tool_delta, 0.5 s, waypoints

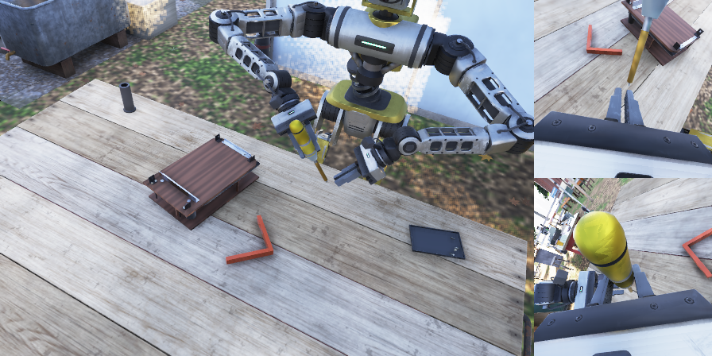R 149 666 791, 43 52 -74, -86 49 -16, 33. L 248 771 793, -74 68 -5, -6 1 100, 7. Base. Camera 921, 4 70 71, 100 -6 0

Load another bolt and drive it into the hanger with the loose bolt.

R479545428507487462490 L426473449499476512501 B500500500
